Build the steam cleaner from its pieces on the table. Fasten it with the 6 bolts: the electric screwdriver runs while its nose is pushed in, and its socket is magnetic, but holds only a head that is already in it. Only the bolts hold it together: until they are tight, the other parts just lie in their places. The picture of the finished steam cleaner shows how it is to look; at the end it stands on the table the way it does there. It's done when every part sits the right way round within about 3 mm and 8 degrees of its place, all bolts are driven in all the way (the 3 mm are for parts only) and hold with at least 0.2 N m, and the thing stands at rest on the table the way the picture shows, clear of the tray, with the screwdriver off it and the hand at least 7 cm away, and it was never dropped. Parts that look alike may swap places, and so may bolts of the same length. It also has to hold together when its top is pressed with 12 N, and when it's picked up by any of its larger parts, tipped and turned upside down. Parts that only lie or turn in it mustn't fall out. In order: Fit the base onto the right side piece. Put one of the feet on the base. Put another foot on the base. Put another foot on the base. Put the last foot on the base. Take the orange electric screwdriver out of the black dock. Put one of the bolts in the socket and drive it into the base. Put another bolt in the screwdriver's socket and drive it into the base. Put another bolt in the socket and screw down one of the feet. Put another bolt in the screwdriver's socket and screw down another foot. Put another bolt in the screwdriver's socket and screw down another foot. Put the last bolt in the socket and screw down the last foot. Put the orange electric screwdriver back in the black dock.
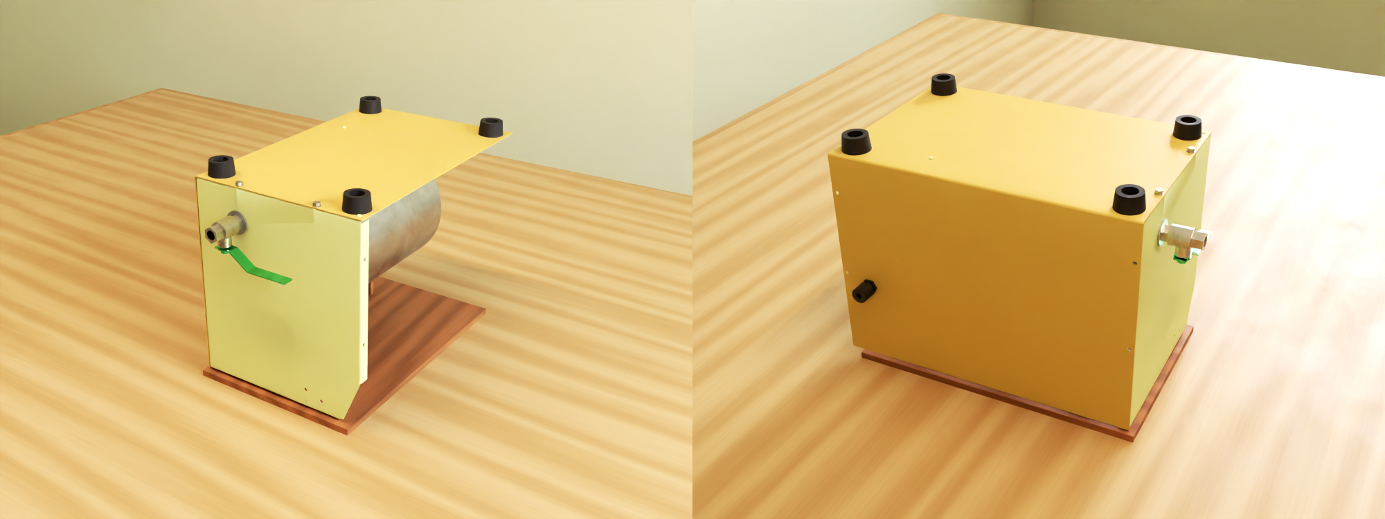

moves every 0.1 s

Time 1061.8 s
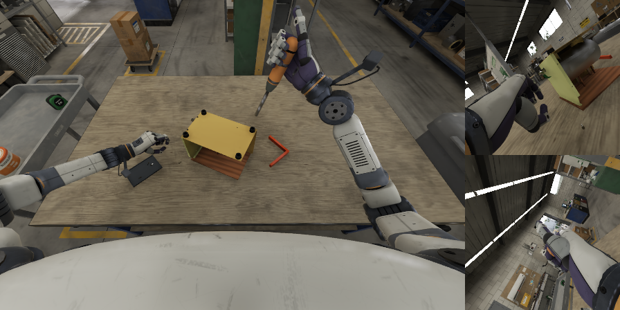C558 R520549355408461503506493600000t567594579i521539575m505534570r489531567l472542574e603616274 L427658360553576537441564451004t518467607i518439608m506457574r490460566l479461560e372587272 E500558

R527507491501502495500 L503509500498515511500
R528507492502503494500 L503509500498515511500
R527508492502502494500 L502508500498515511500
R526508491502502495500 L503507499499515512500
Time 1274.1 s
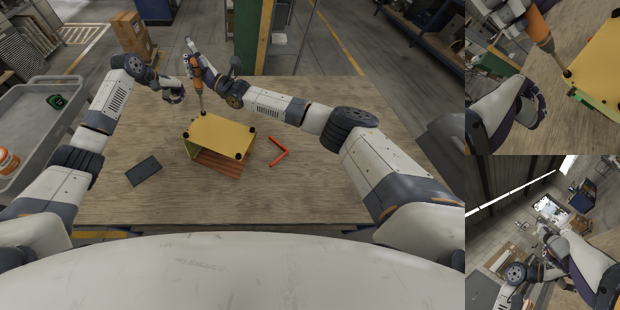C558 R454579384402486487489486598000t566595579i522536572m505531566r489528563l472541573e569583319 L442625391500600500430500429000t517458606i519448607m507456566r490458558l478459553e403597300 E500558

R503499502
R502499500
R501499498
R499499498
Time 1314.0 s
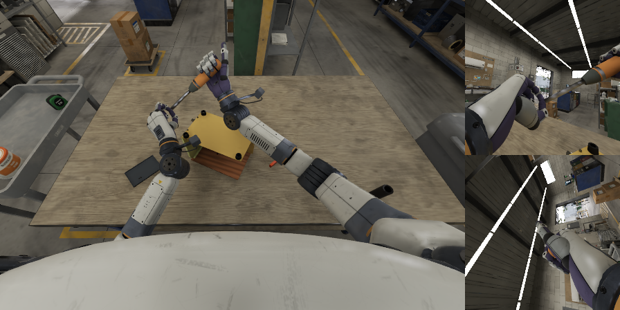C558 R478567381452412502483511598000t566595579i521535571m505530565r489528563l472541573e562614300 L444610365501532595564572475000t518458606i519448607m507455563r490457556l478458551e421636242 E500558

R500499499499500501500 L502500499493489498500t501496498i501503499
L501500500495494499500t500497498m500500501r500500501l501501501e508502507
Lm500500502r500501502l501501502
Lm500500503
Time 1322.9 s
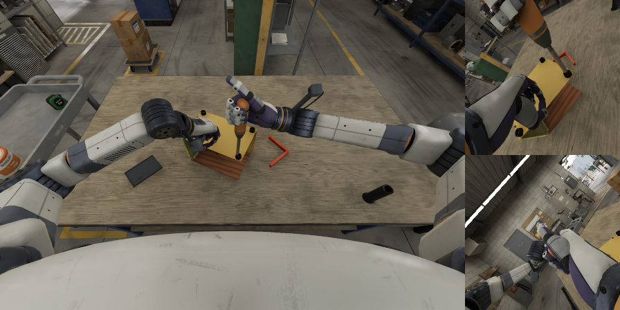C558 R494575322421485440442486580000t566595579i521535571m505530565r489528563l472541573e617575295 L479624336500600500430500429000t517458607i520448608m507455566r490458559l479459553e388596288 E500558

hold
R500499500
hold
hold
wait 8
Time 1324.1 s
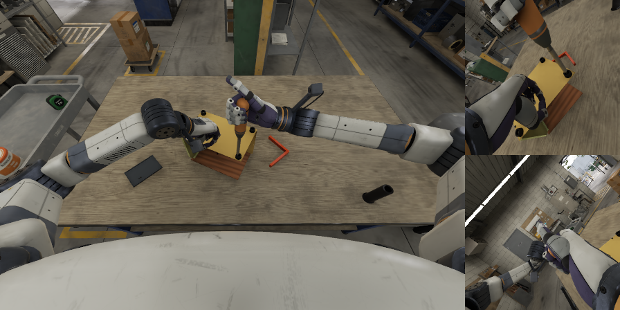C558 R494575322421486440442486580000t566595579i521535571m505530565r489528563l472541573e617575295 L479624336500600500430500429000t517458607i520448608m507455566r490458559l479459553e388596288 E500558

hold
hold
R501500501
R503499502
R503500502
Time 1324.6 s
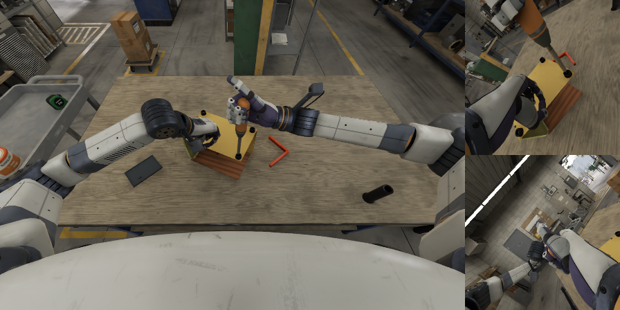C558 R495575323421486440442486580000t566595579i521535571m505530565r489528563l472541573e617574295 L479624336500600500430500429000t517458607i520448608m507455566r490458559l479459553e388596288 E500558

R502501501
R501503499
R500504499
R500504499
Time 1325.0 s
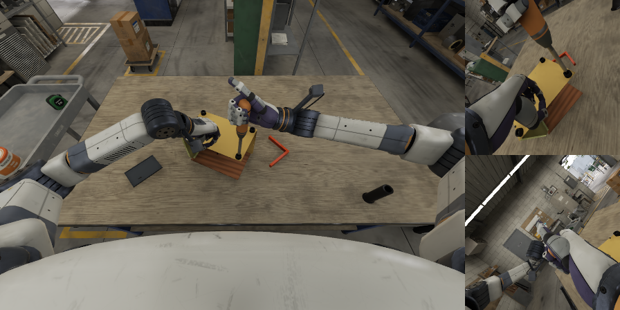C558 R495576323421486440442486580000t566595579i521535571m505530565r489528563l472541573e618575294 L479624336500600500430500429000t517458607i520448608m507455566r490458559l479459553e388596288 E500558

R500504499
R500503499
R500502500
R500501500
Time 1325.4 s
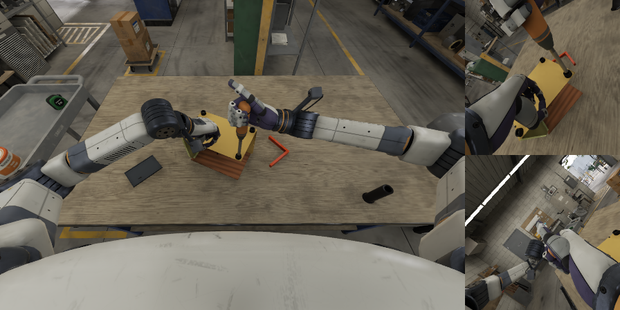C558 R495577323421486440442486580000t566595579i521535571m505530565r489528563l472541573e617576294 L479624336500600500430500429000t517458607i520448608m507455566r490458559l479459553e388596288 E500558

R500501500
hold
R500499500
hold
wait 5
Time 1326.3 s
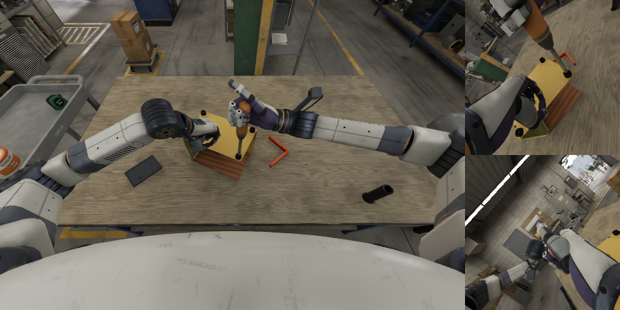C558 R495577323421486440442486580000t566595579i521535571m505530565r489528562l472541573e618575294 L479624336500600500430500429000t517458607i520448608m507455566r490458559l479459553e388596288 E500558

R499499500
R499498500
R499497499
hold
hold
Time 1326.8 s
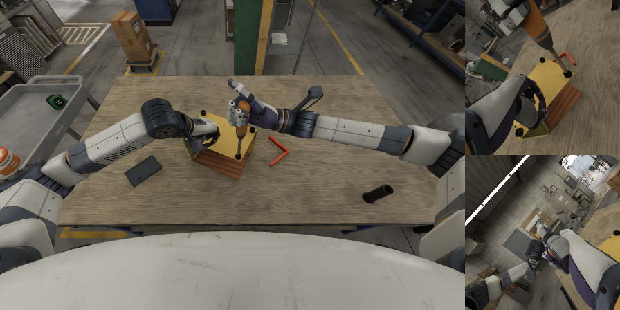C558 R495577323421486440442486580000t566595579i521535571m505530565r489528562l472541573e617575294 L479624336500600500430500429000t517458607i520448608m507455566r490458559l479459553e388596288 E500558

hold
hold
hold
hold
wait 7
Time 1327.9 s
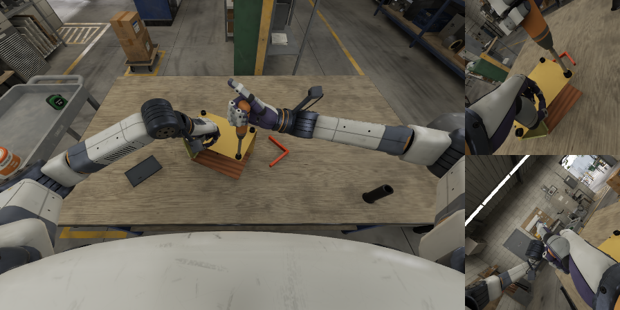C558 R495577323421486440442486580000t566595579i521535571m505530565r489528562l472541573e617575294 L479624336500600500430500429000t517458607i520448608m507455566r490458559l479459553e388596288 E500558

hold
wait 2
R500500500
hold
R500501500
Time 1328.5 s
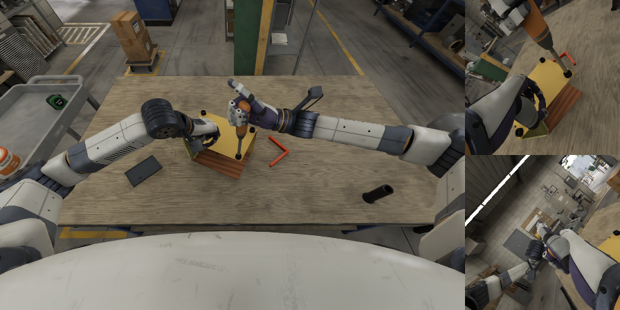C558 R495577323421486440442486580000t566595579i521535571m505530565r489528562l472541573e617575294 L479624336500600500430500429000t517458607i520448608m507455566r490458559l479459553e388596288 E500558

R500501499
R500501499
R500501500
R500501500
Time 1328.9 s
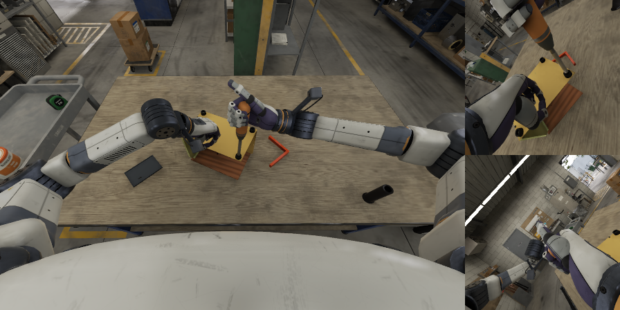C558 R495578323421486440442486580000t566595579i521535571m505530565r489528562l472541573e617576294 L479624336500600500430500429000t517458607i520448608m507455566r490458559l479459553e388596288 E500558

R500502500
hold
R501501501
R501501501
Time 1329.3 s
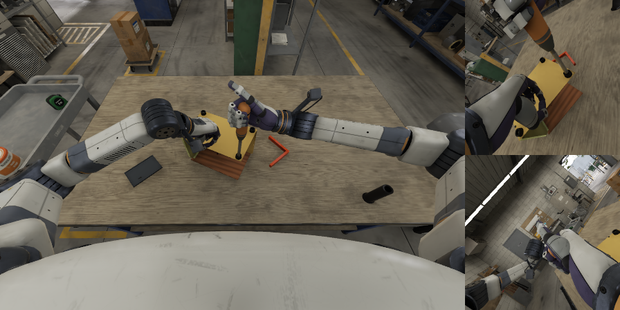C558 R495578323421485440442486580000t566595579i521535571m505530565r489528562l472541573e617576294 L479624336500600500430500429000t517458607i520448608m507455566r490458559l479459553e388596288 E500558

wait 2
R500500500
hold
R500501500
R500501500
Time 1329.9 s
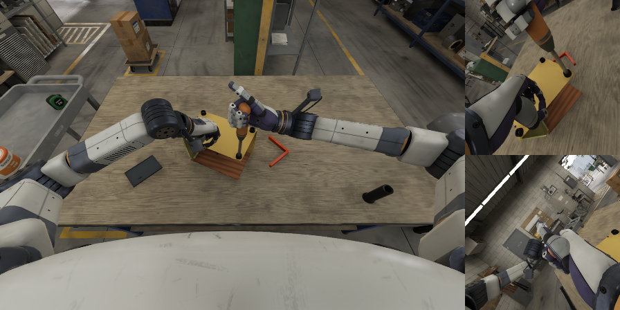C558 R495579323421486440442486580000t566595579i521535571m505530565r489528562l472541573e617576294 L479624336500600500430500429000t517458607i520448608m507455566r490458559l479459553e388596288 E500558

R500501500
R500499500
hold
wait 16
R499500500
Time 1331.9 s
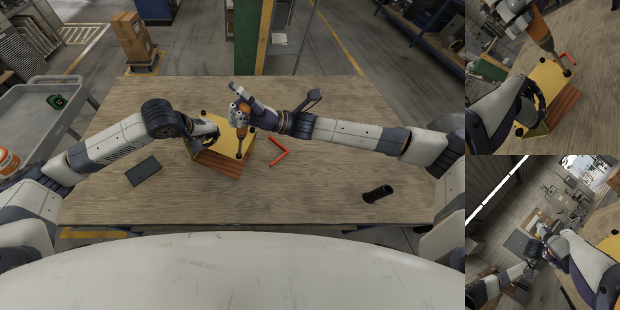C558 R495579323421486440442486580000t566595579i521535571m505530565r489528562l472541573e617576294 L479624336500600500430500429000t517458607i520448608m507455566r490458559l479459553e388596288 E500558

hold
R499500499
R500500498
R500500497
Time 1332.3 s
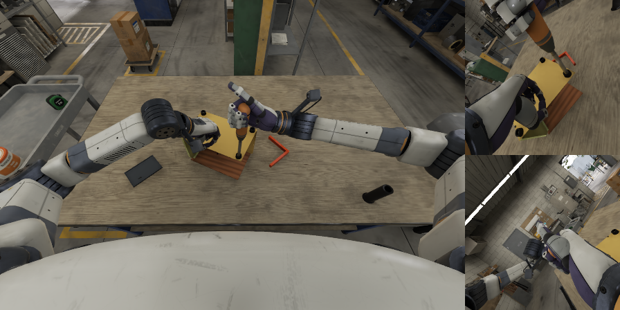C558 R495579323421486440442486580000t566595579i521535571m505530565r489528562l472541573e617576294 L479624336500600500430500429000t517458607i520448608m507455566r490458559l479459553e388596288 E500558

R500500498
R499500499
R498500501
R499500502
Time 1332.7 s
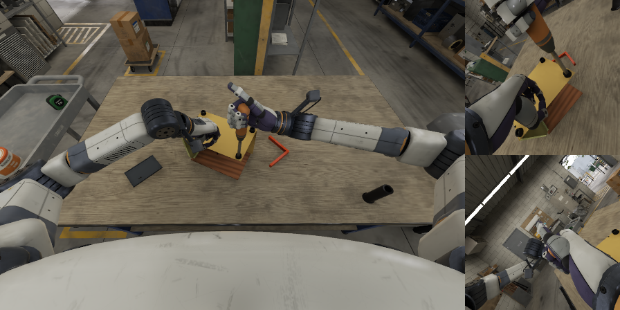C558 R495579323421486440442486580000t566595579i521535571m505530565r489528562l472541573e617577294 L479624336500600500430500429000t517458607i520448608m507455566r490458559l479459553e388596288 E500558

R501500502r500503494
R503500501
R503500501
R502500500
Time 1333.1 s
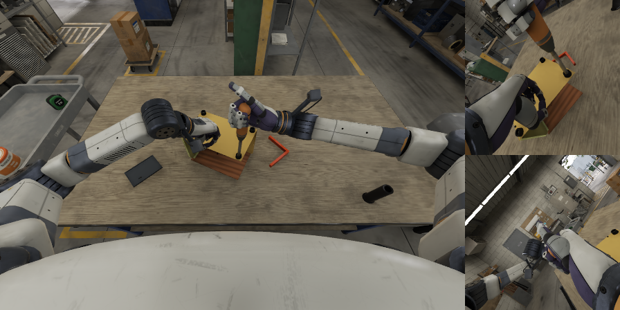C558 R496579323421485440442486580000t566595579i521535571m505530565r489528562l472541573e617576294 L479624336500600500430500429000t517458607i520448608m507455566r490458559l479459553e388596288 E500558

R501500499i501501495
R499500499
R498499500
R497499501
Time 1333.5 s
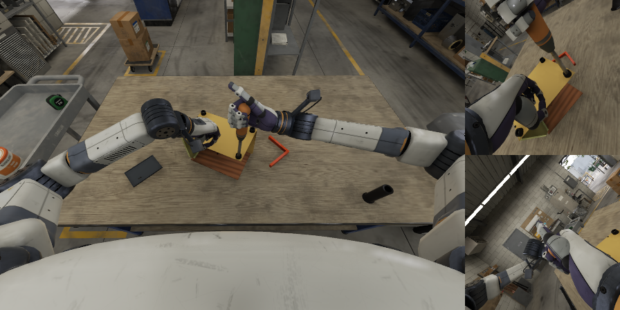C558 R495579323421486440442486580000t566595579i522535571m505530565r489528562l472541573e617576294 L479624336500600500430500429000t517458607i520448608m507455566r490458559l479459553e388596288 E500558

R497499501
hold
R499500499
R501500499
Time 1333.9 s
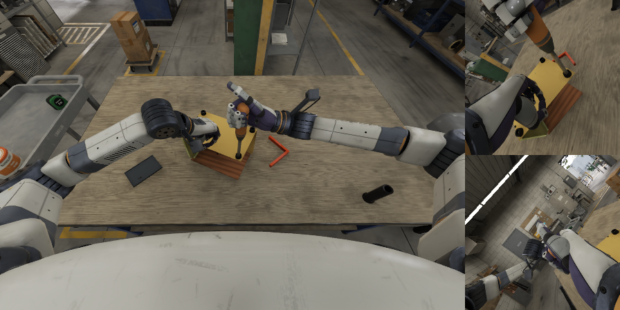C558 R495579323421486440442486580000t566595579i522535571m505530565r489528562l472541573e617576295 L479624336500600500430500429000t517458607i520448608m507455566r490458559l479459553e388596288 E500558

R503500499
R504500500
hold
R500499500
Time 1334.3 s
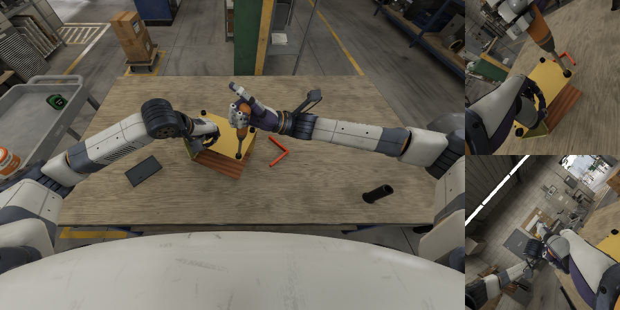C558 R496579323421485440442486580000t566595579i522535571m505530565r489528562l472541573e617576294 L479624336500600500430500429000t517458607i520448608m507455566r490458559l479459553e388596288 E500558

R498500500
hold
hold
hold
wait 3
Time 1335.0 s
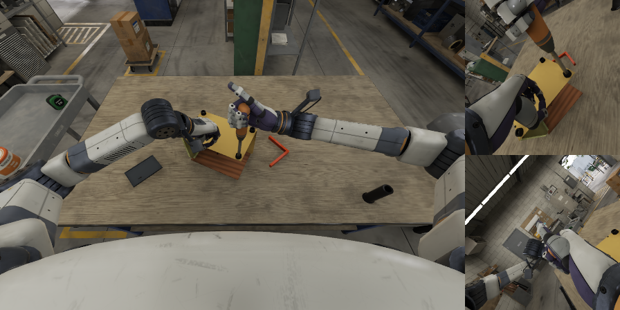C558 R495579323421486440442486580000t566595579i522535571m505530565r489528562l472541573e617576295 L479624336500600500430500429000t517458607i520448608m507455566r490458559l479459553e388596288 E500558

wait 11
R500502500
R500503500
hold
R500503500
R500503501m500504493
R500504501
hold
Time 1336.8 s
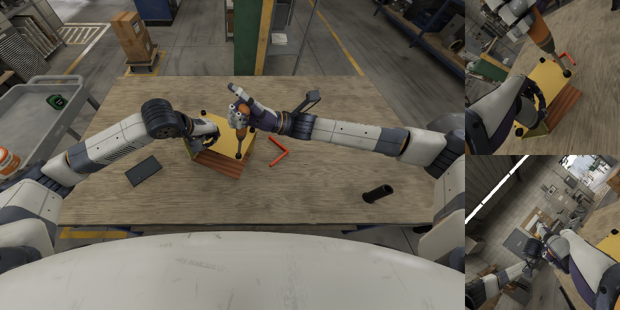C558 R495580323421486440442486580000t566595579i522535571m505530565r489528562l472541573e617576295 L479624336500600500430500429000t517458607i520448608m507455566r490458559l479459553e388596288 E500558

hold
R501503501499500501500
hold
hold
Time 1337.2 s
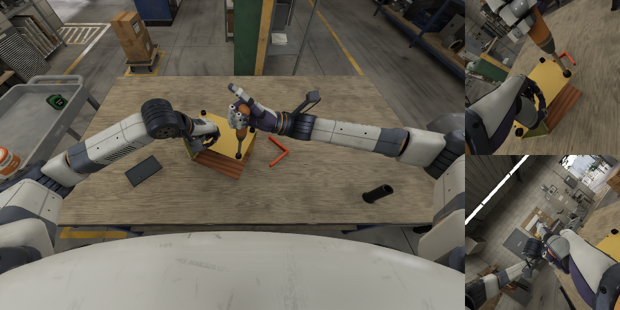C558 R495580323421486440442486580000t566595579i522535571m505530565r489528562l472541573e617577295 L479624336500600500430500429000t517458607i520448608m507455566r490458559l479459553e388596288 E500558

R500504501
hold
hold
hold
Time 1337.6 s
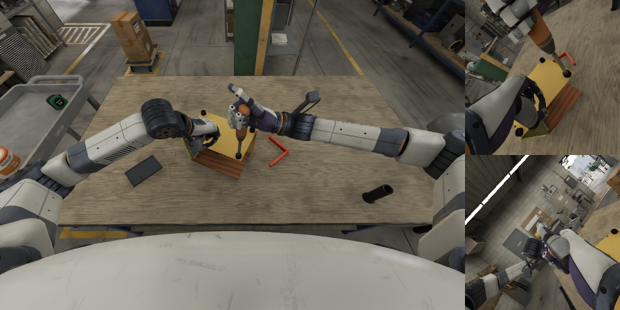C558 R495580323421486440442486580000t566595579i522535571m505530564r489528562l472541573e617577295 L479624336500600500430500429000t517458607i520448608m507455566r490458559l479459553e388596288 E500558

hold
hold
hold
hold
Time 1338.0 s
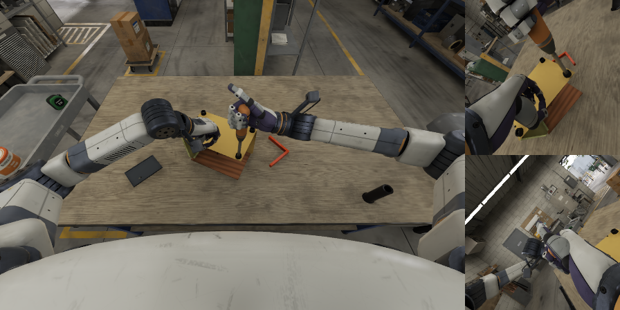C558 R495580323421486440442486580000t566595579i522535571m505530564r489528562l472541573e617577295 L479624336500600500430500429000t517458607i520448608m507455566r490458559l479459553e388596288 E500558

R500504501
hold
hold
hold
